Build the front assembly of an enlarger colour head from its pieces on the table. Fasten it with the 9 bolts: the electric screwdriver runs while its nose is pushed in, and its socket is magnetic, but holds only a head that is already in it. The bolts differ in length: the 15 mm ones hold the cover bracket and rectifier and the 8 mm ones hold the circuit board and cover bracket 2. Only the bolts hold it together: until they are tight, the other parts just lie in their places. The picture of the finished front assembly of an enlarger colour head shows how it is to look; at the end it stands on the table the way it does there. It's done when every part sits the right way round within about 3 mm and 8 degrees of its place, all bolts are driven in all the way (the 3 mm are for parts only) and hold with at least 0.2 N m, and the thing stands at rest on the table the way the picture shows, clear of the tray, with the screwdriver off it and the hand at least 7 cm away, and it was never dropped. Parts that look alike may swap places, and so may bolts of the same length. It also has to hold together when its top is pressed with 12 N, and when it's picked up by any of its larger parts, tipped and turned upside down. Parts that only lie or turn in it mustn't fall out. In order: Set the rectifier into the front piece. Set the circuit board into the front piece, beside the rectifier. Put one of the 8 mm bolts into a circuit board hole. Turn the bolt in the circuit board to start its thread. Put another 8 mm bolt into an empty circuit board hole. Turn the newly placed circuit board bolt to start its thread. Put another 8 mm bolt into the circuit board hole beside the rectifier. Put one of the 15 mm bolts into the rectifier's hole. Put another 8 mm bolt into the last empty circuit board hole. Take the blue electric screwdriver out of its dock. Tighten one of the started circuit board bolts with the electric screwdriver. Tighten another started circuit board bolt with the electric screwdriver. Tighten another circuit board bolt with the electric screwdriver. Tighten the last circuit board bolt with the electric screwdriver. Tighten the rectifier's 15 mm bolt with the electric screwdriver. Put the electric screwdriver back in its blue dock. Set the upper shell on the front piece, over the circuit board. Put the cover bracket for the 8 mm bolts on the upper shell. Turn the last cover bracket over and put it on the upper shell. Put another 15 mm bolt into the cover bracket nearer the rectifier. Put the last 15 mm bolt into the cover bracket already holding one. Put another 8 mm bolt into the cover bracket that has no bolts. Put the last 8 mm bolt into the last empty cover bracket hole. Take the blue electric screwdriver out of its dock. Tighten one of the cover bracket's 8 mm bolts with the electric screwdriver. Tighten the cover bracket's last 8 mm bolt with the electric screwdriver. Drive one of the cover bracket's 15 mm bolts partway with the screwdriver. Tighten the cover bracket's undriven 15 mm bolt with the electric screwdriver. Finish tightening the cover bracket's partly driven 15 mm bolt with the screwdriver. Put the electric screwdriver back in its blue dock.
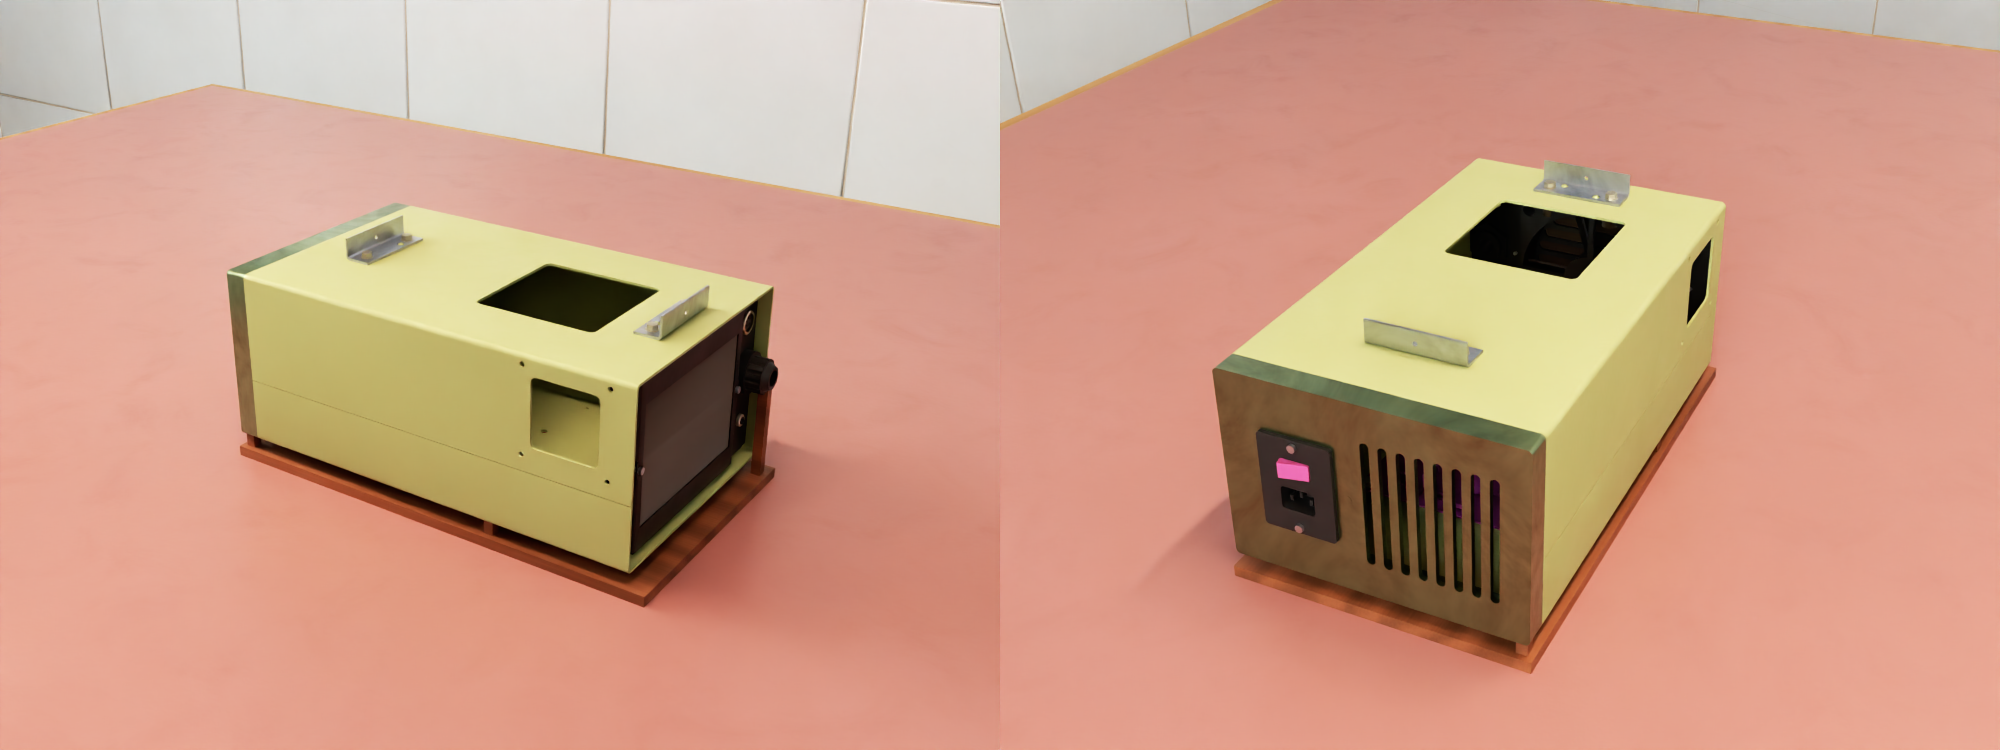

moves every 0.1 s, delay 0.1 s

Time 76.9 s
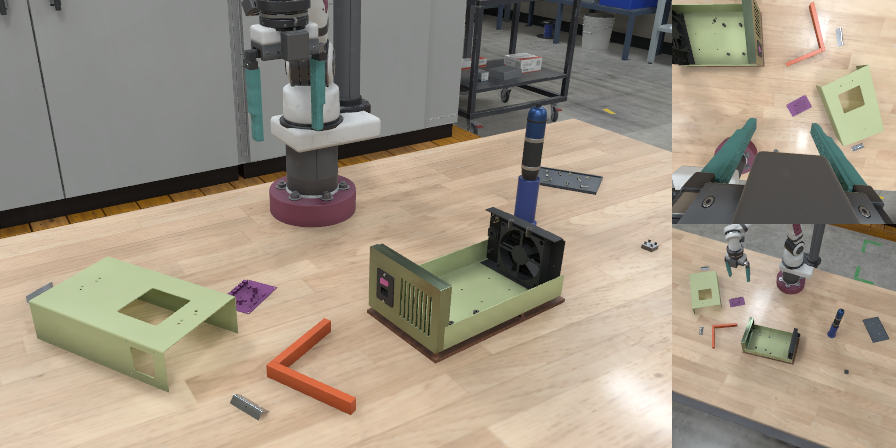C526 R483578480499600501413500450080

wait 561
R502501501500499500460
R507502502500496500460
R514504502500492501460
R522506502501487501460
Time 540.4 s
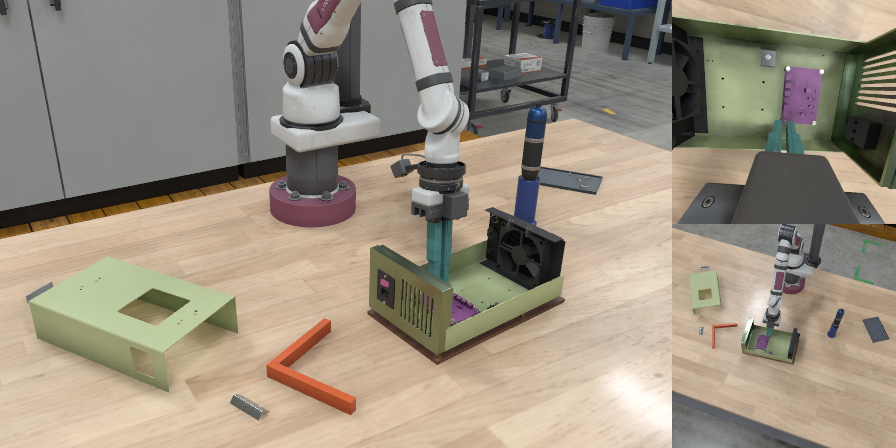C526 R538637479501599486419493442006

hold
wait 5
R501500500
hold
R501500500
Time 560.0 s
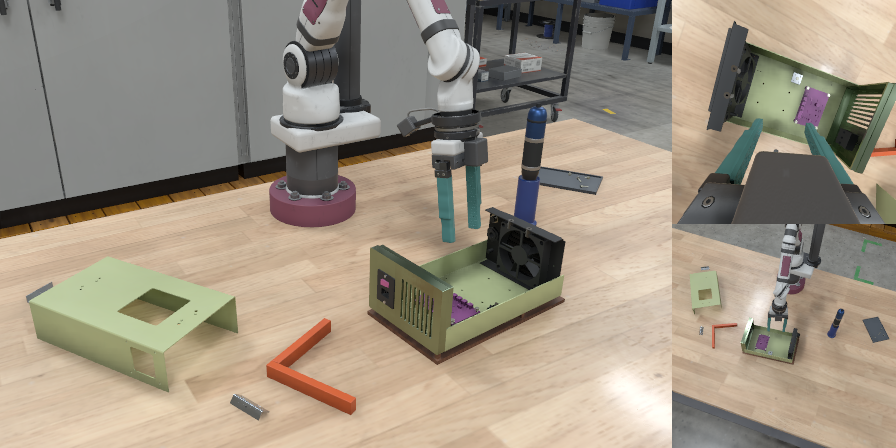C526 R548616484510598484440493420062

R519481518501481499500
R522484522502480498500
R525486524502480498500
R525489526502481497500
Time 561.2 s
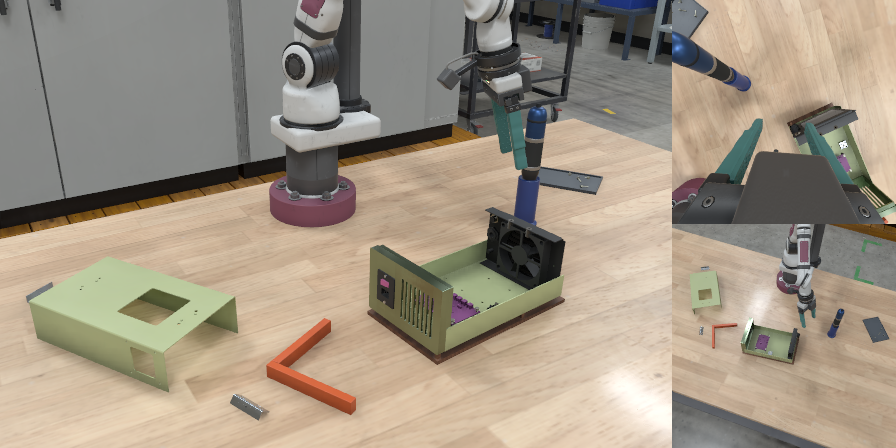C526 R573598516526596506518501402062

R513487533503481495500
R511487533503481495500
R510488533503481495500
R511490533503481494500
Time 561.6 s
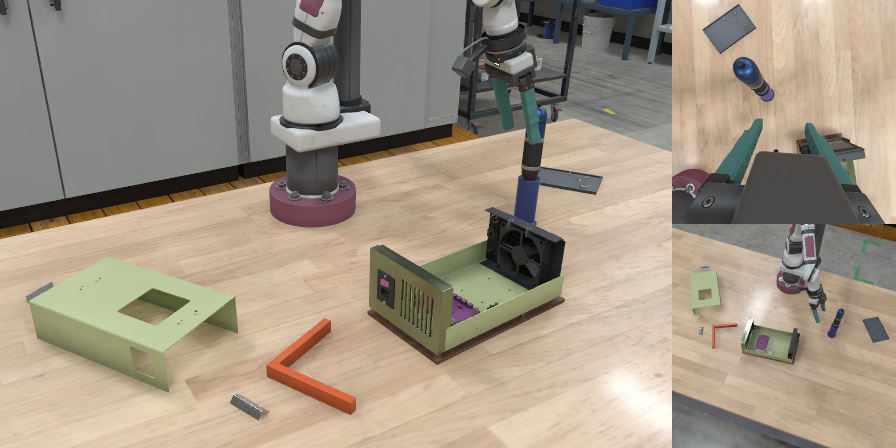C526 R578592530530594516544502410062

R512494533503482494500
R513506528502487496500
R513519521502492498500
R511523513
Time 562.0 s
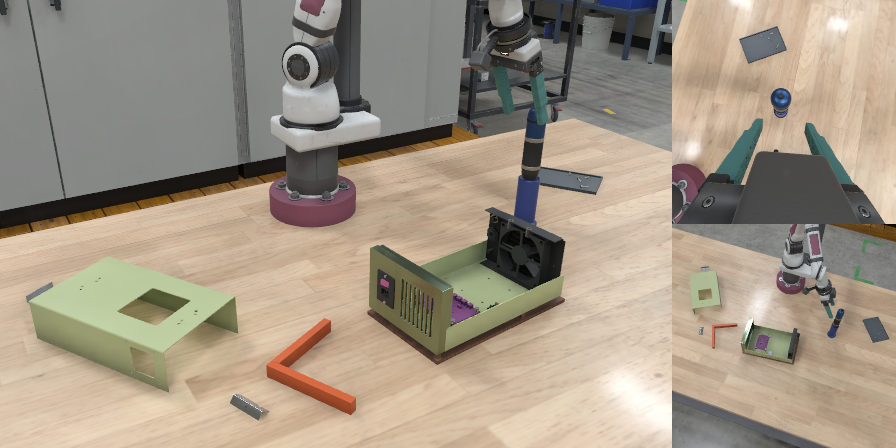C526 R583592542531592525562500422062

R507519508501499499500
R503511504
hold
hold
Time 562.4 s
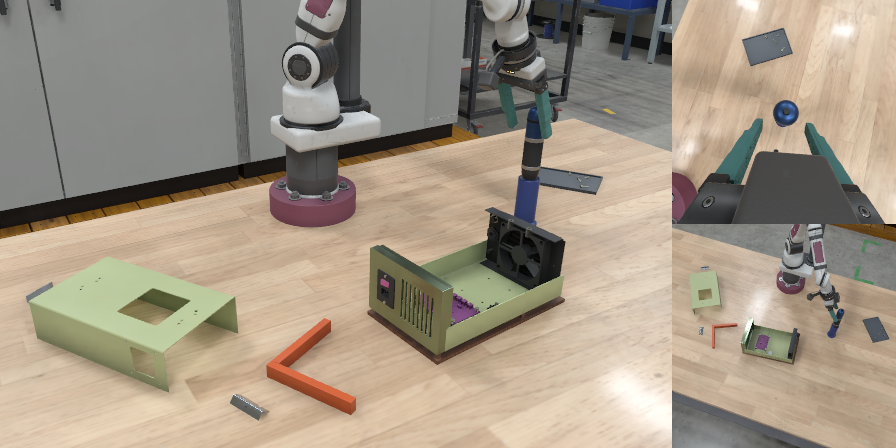C526 R585598545531591527564500423062

hold
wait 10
R501502501
R502504501
R503509502
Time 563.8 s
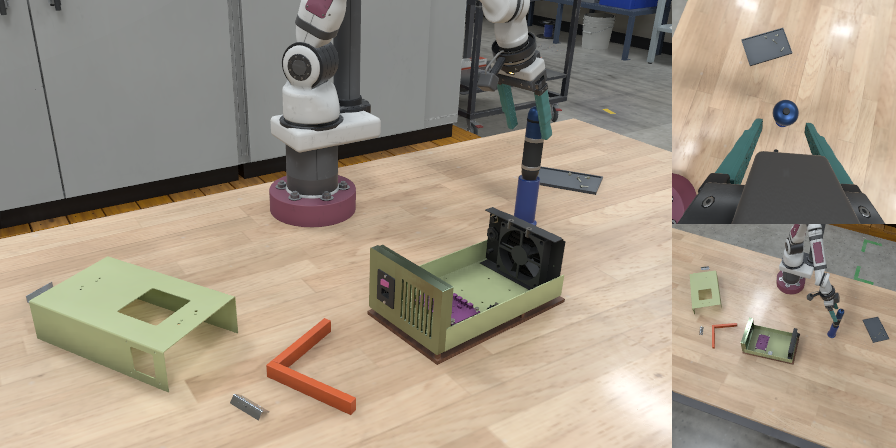C526 R586599546531591527564501423062

R505513504
R506518505
R507520506
R507520506
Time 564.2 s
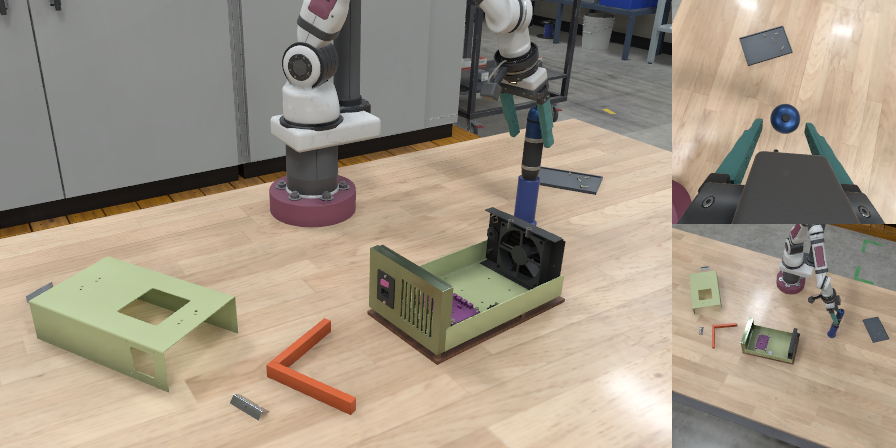C526 R588605547531591527564501423062

R506518505
R505514504
R503509503500500500460
R502505501500500500460
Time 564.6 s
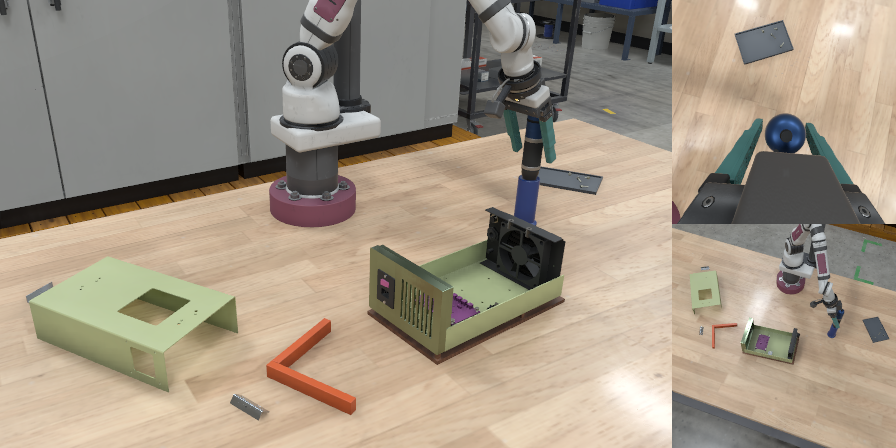C526 R590611549531591527564501423062

R501501500500500500460
R500500500500500500460
R500500500500500500461
R500500500
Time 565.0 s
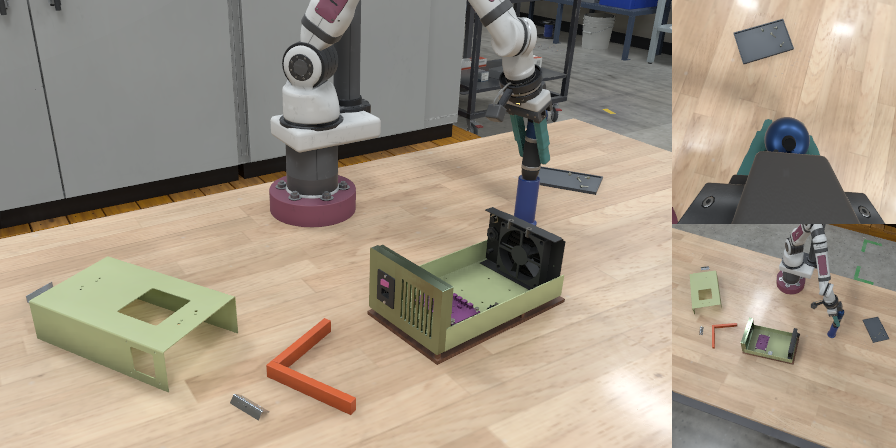C526 R590612549531591527564501423034

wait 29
R500498500
R500492500
R500483501
R500468500
R500457500
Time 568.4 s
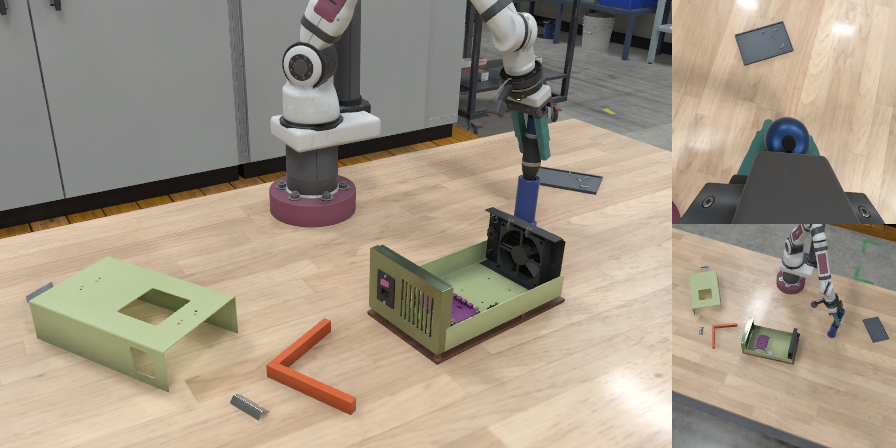C526 R590608550531591527564501423034

R500452499
R501454498500501500500
R500455494500503500500
R497461488500506500500
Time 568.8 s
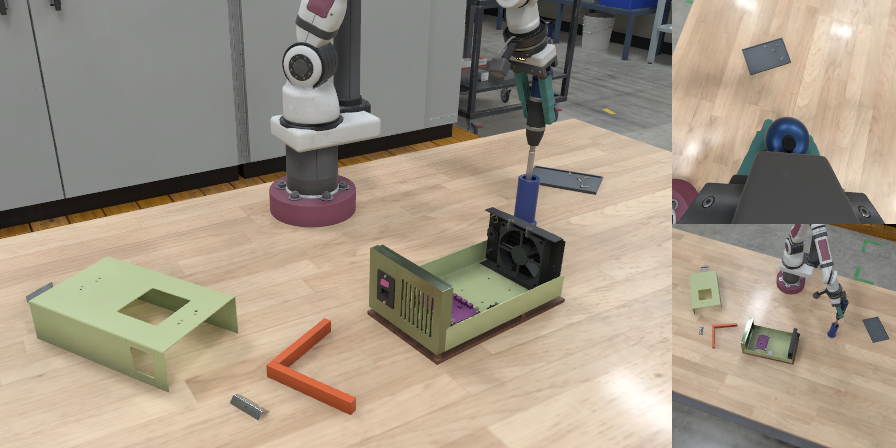C526 R590589549531591526563500422034

R490475475501511500500
R485490464500516500500
R482498457500520501500
R481500456499520501500
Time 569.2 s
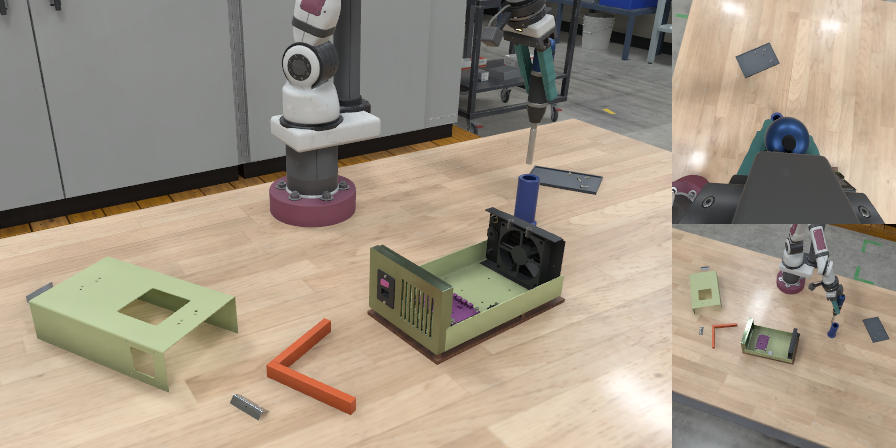C526 R586581538536591520549501413034

R480500456499520501500
R479500457499520501500
R479500456499520501500
R479500455499520501500
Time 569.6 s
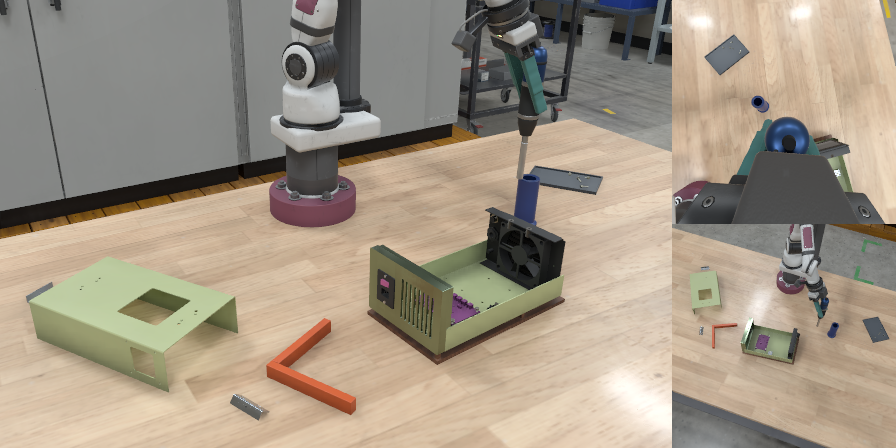C526 R578581520539592510522501403034

R479500456499520501500
R479500457499521501500
R478501457499521500500
R478504457499520500500
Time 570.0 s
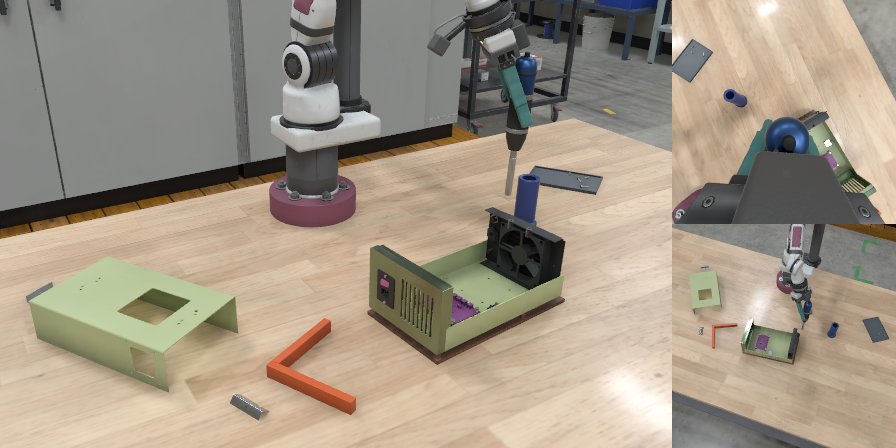C526 R569581502539592498494501400034

R478508457499520500500
R478513458499520501500
R478516458500520501500
R478518458500521500500
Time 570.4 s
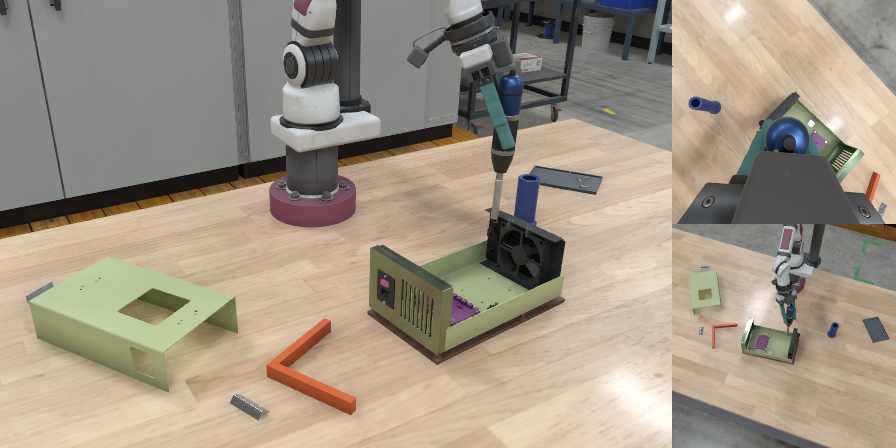C526 R560585485537592488467501406034

R477518459499521500500
R476518460499520500500
R476518459499520499500
R477517460499520499500
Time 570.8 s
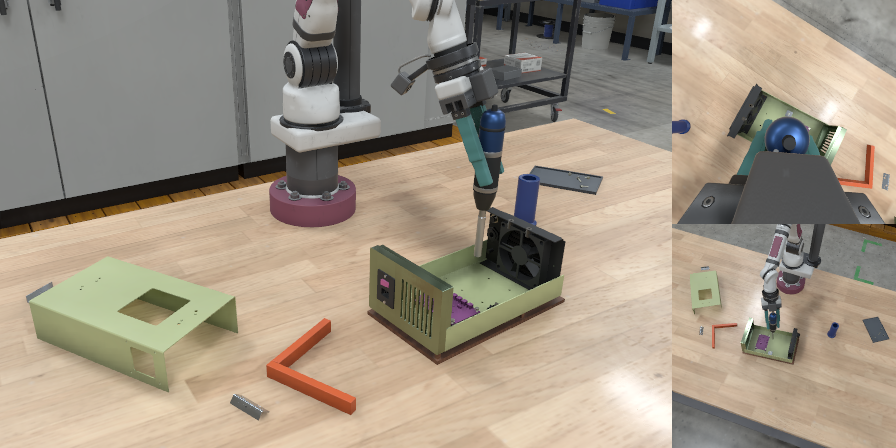C526 R551593468533592478442501418034

R479516464499518499500
R482515470499515500500
R488514481500510500500
R494511490500505500500
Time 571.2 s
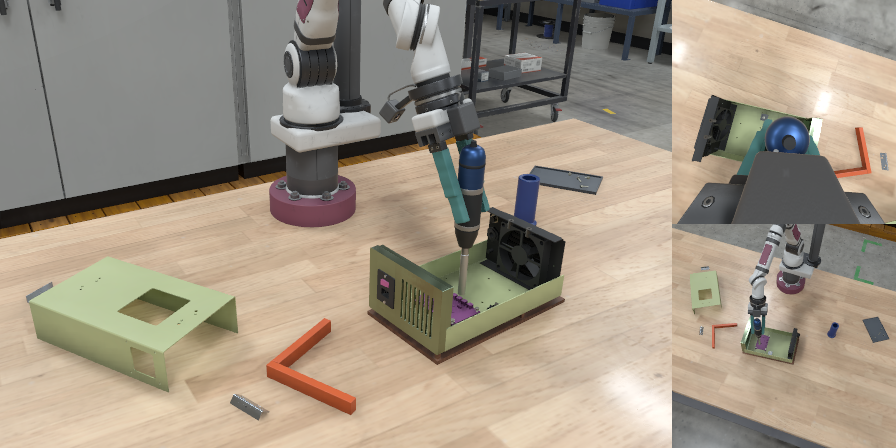C526 R543600455528592471425502434034

R498506496
hold
hold
hold
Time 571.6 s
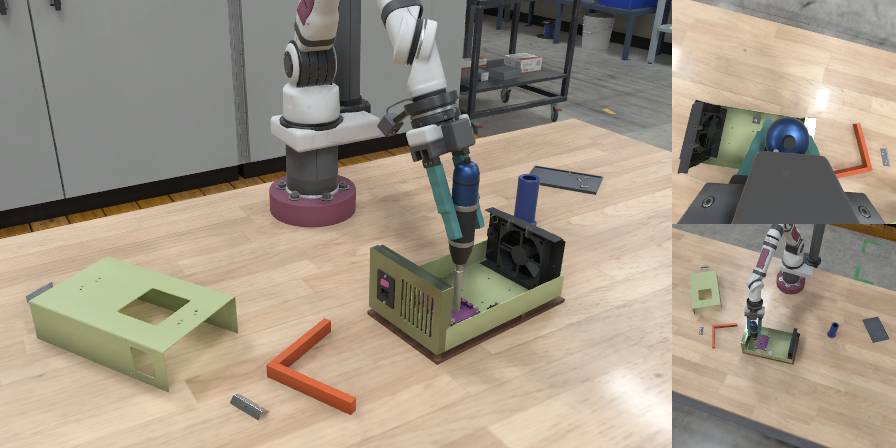C526 R542602453527592470423502436034

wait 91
R500500500
R499505500499501501500
R498510500
R499509501499500501500
R499507501
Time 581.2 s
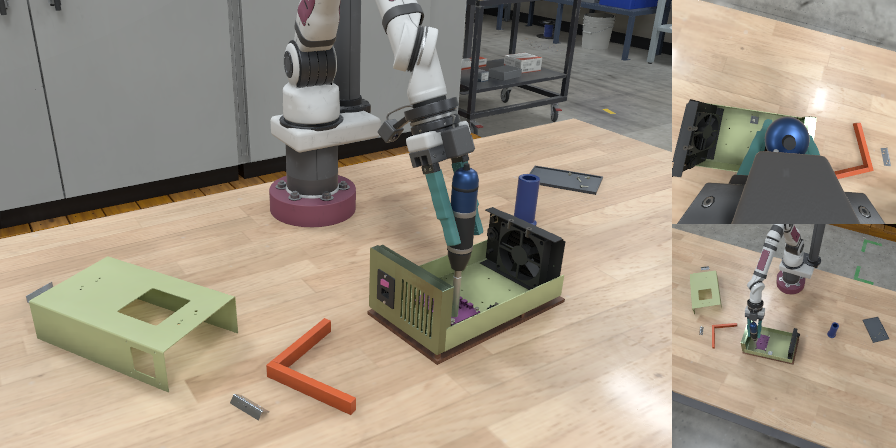C526 R542606453526591469423500436034

R500506500
R500506500
R500506500
hold
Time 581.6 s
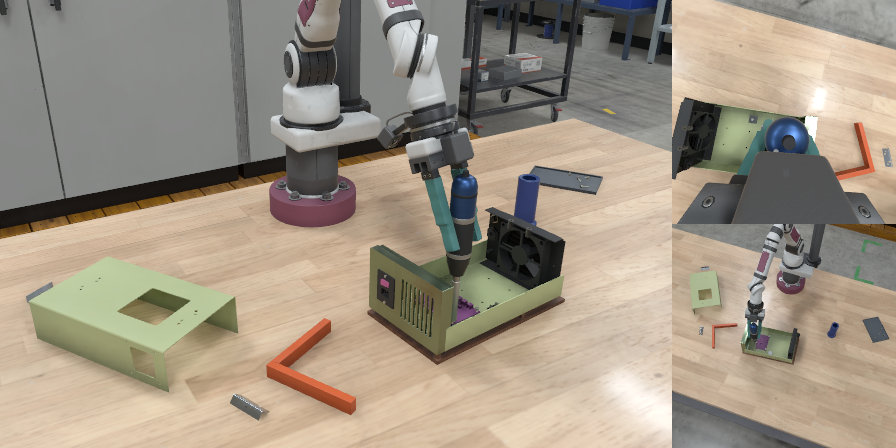C526 R542607453526591469423500436034

hold
R500503501
R500504501
hold
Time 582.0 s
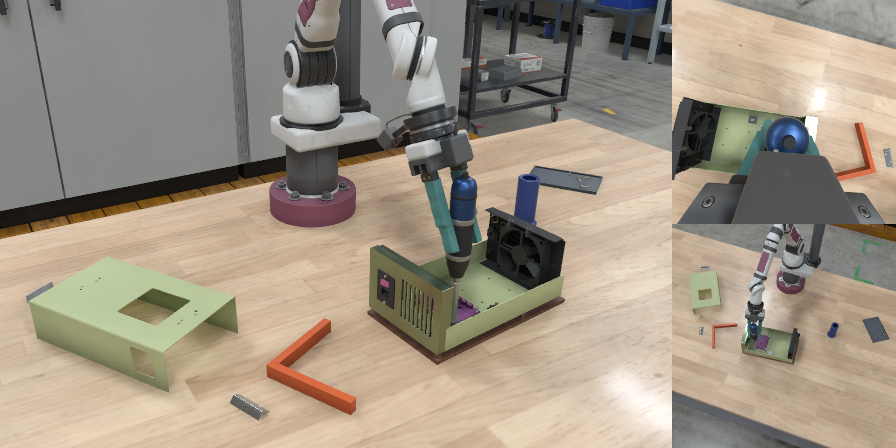C526 R542608453526591469423500436034

R500504500
hold
R500504500
R500504501
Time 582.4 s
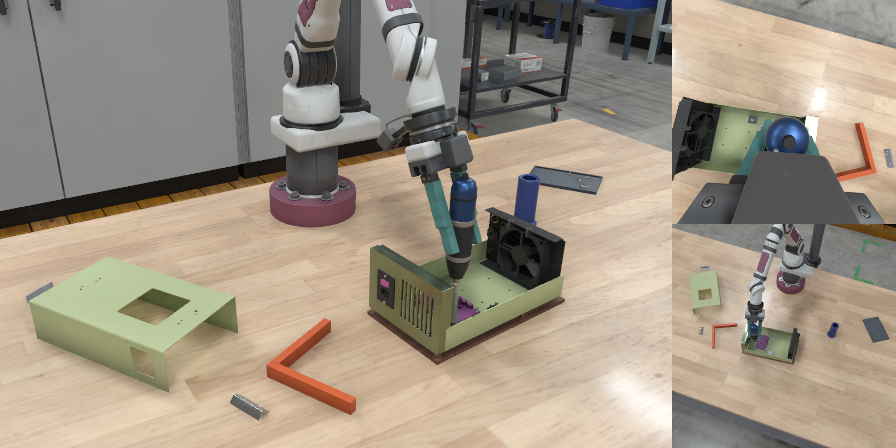C526 R542608453526591469423500436034

R500505501
hold
hold
hold
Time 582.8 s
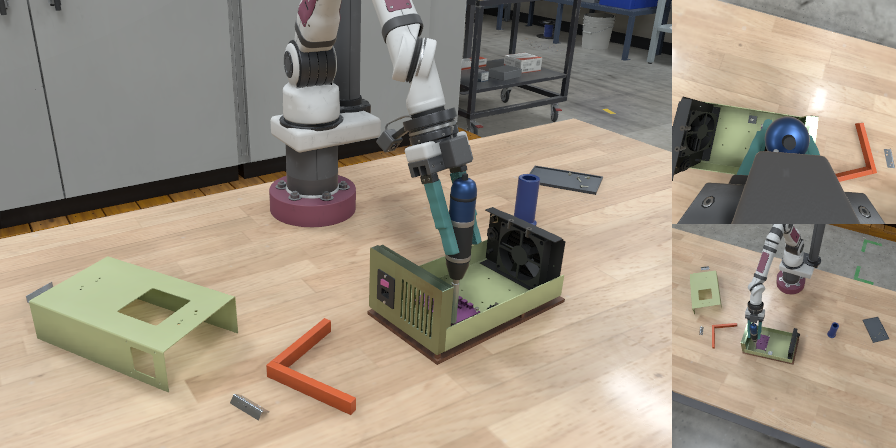C526 R542608453526591469423500436034

hold
hold
R500505500
hold
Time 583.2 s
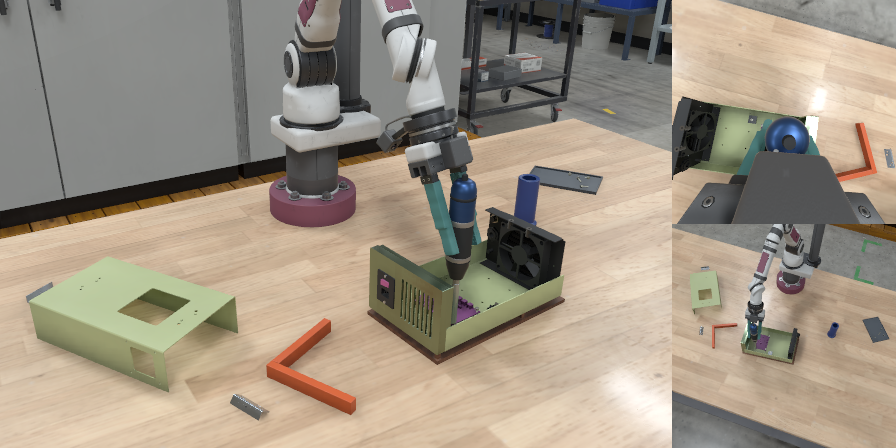C526 R542608453526591469423500436034

hold
hold
R500505501
hold
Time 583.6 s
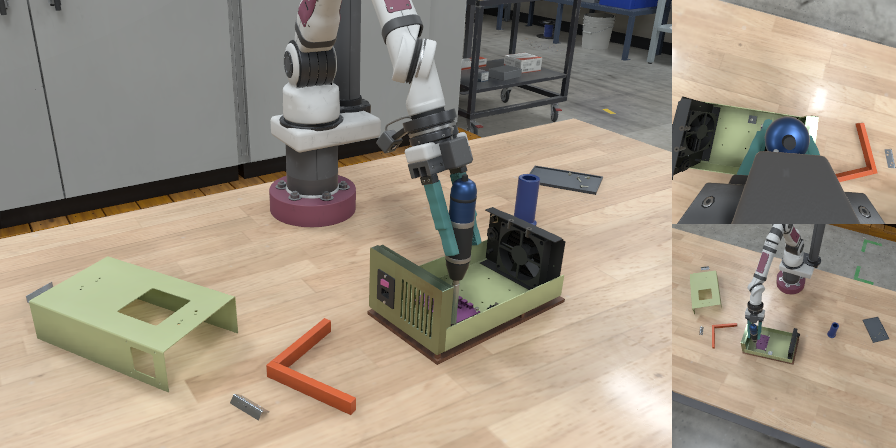C526 R542609453526591469423500436034

hold
hold
R500505500
hold
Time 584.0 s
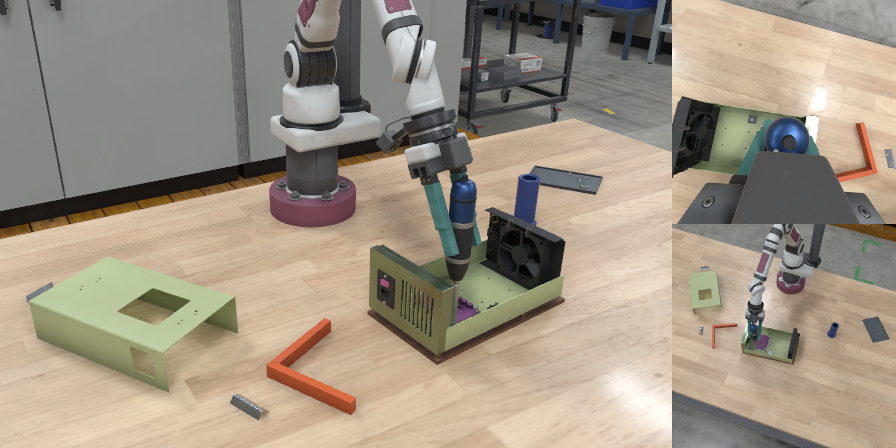C526 R542609453526591469423500436034

hold
hold
hold
R500505501
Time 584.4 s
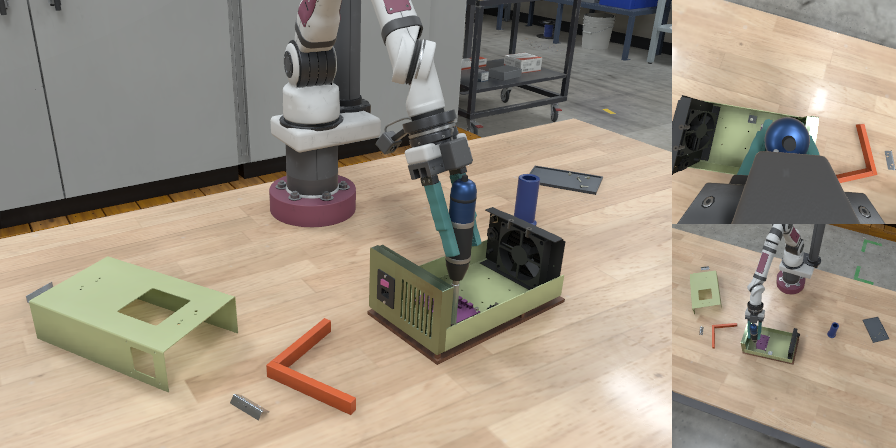C526 R542609453526591469424500436033

hold
hold
hold
hold
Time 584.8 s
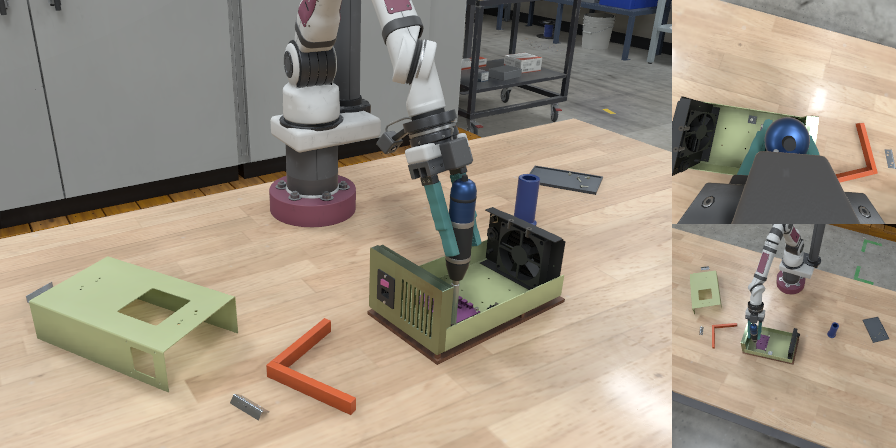C526 R542609453526591468423500436033

hold
R500506500
hold
hold
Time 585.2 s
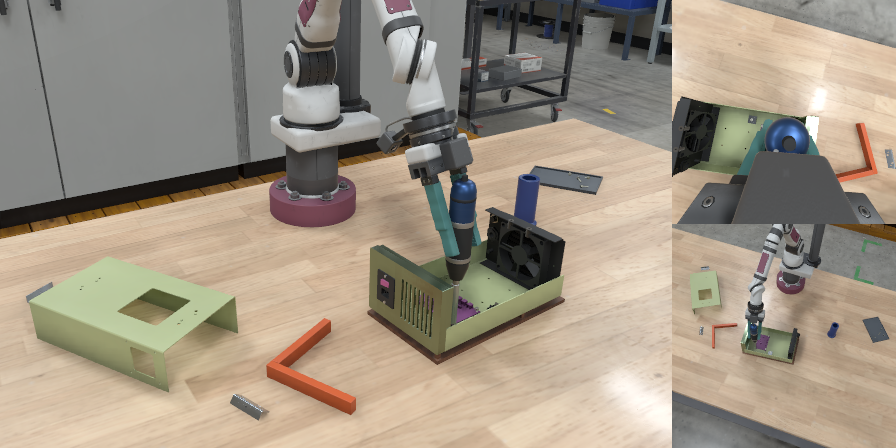C526 R542609453526591469423500436033

hold
hold
hold
hold
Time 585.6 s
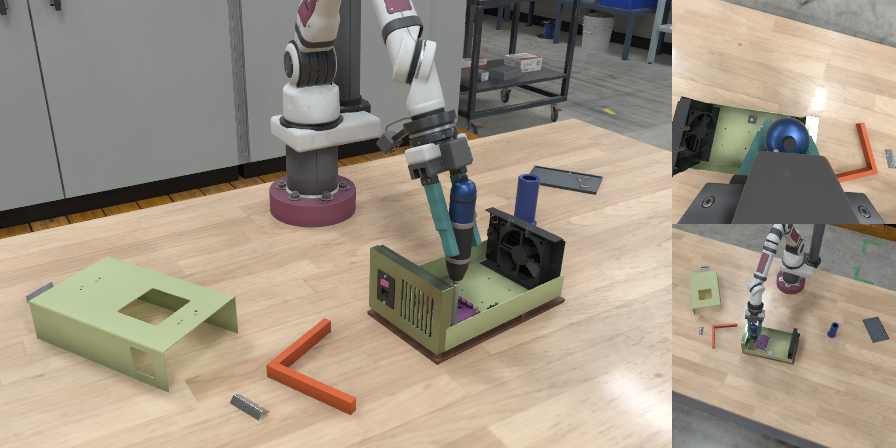C526 R542609453526591469423500436033

hold
hold
hold
hold
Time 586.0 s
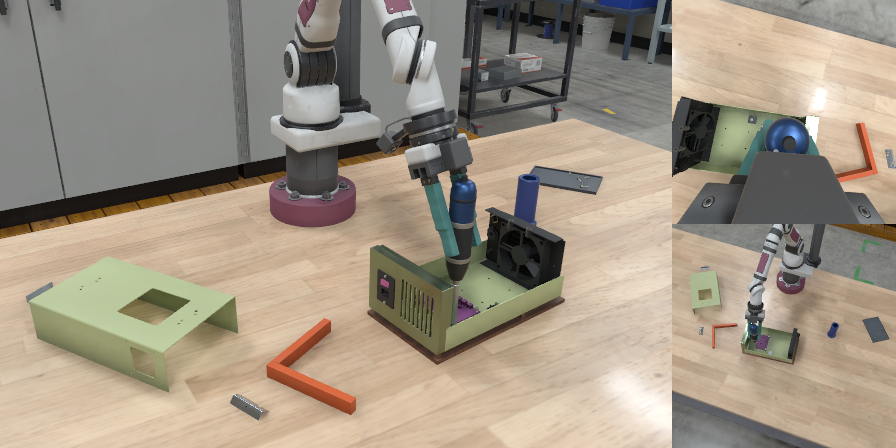C526 R542609453526591469423500436033

hold
hold
hold
hold
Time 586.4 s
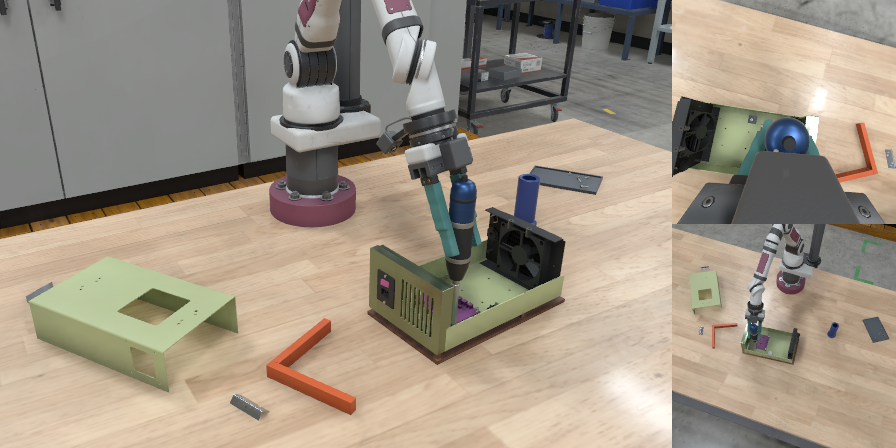C526 R542609453526591469423500436033

hold
hold
hold
hold
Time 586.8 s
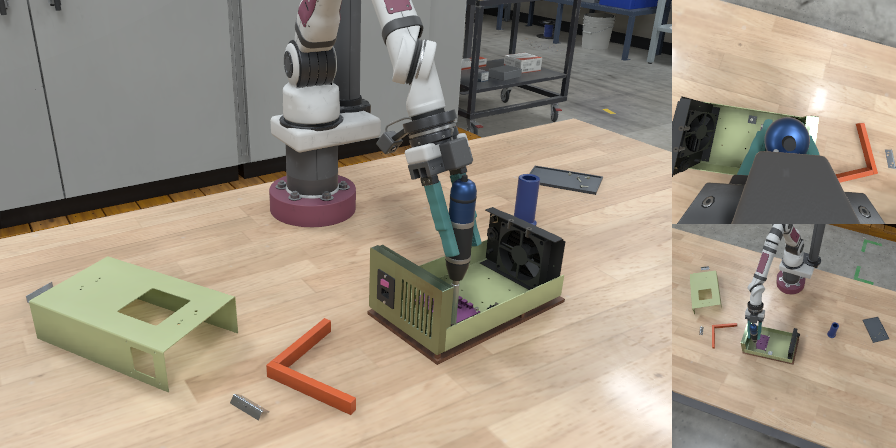C526 R542609453526591469423500436033

hold
hold
hold
hold
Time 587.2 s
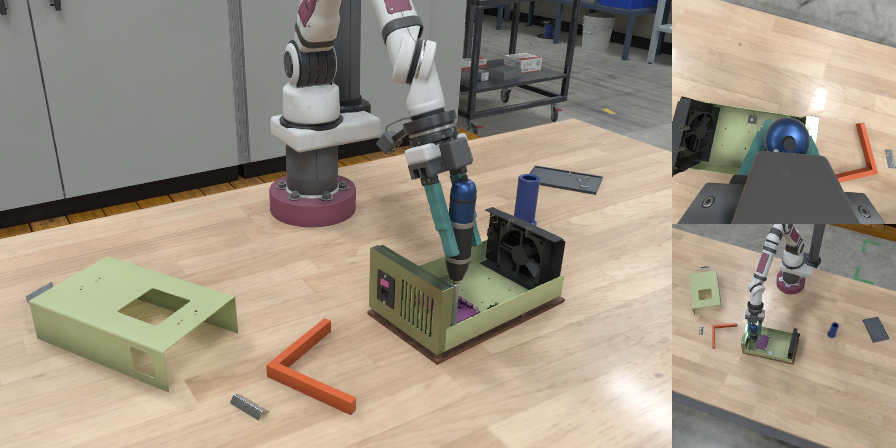C526 R542609453526591469423500436033

hold
hold
hold
hold
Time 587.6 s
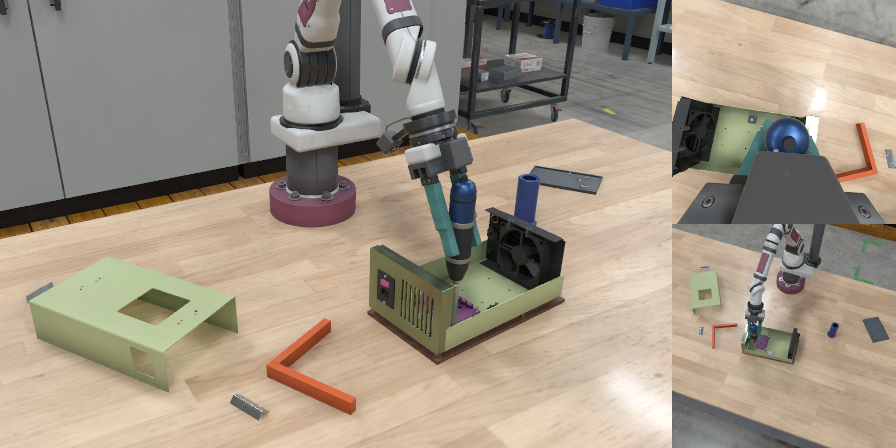C526 R542609453526591469423500436033

hold
hold
hold
hold
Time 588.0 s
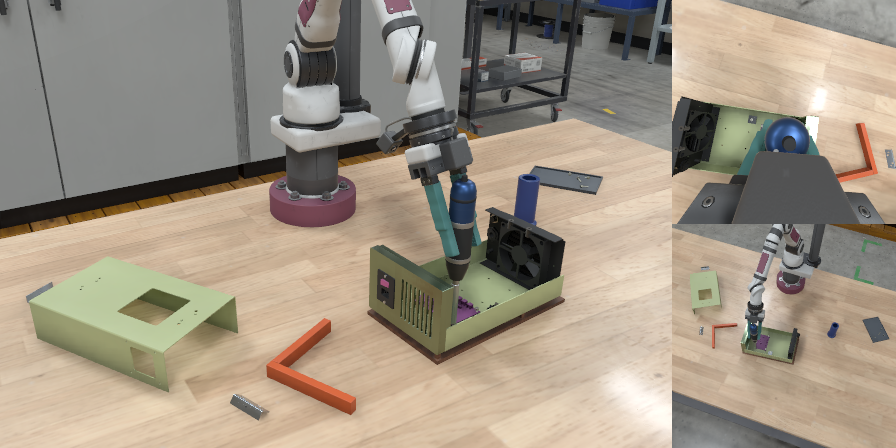C526 R542609453526591469423500436033

hold
hold
hold
hold
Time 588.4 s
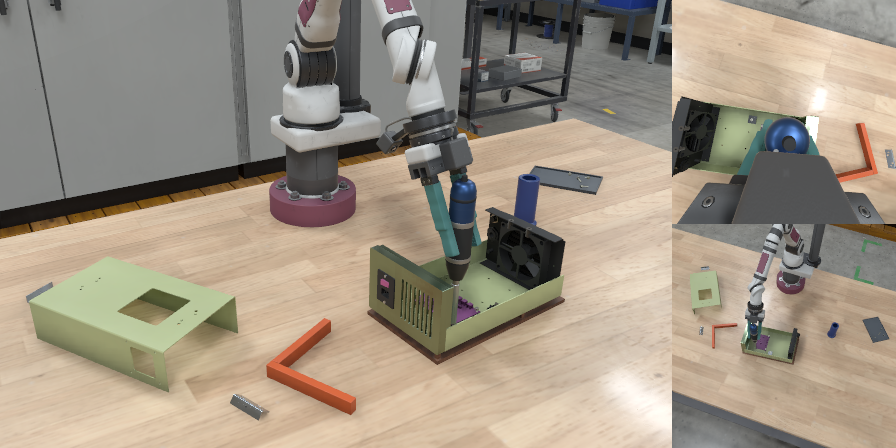C526 R542609453526591469423500436033

hold
hold
hold
hold
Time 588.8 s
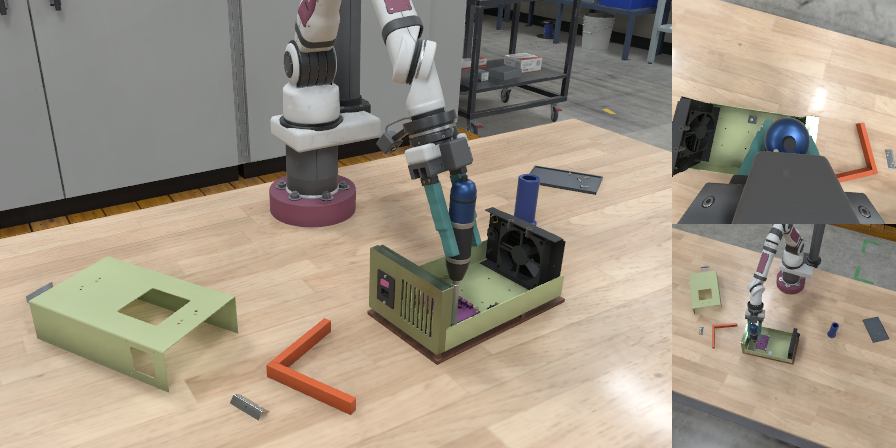C526 R542609453526591469423500436033

hold
hold
hold
hold
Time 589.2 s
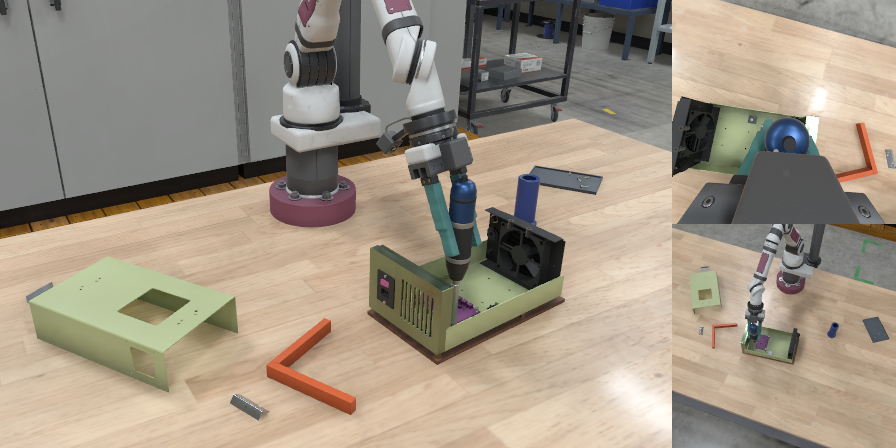C526 R542609453526591469423500436033

hold
hold
hold
hold
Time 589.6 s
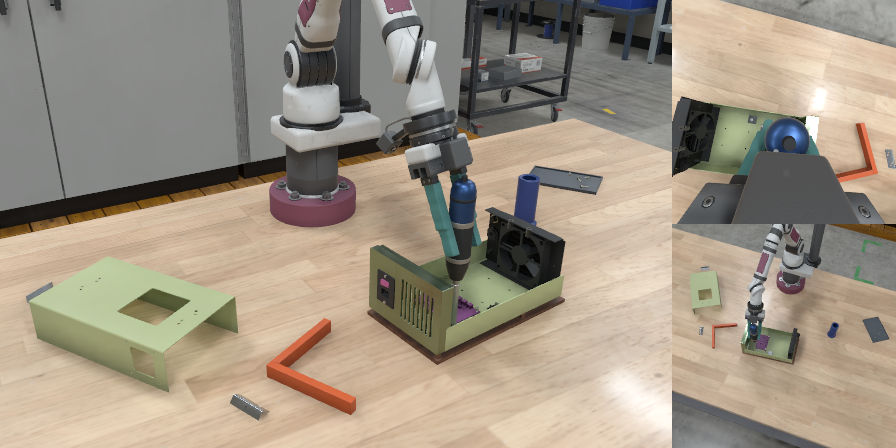C526 R542609453526591469423500436033

hold
hold
hold
hold
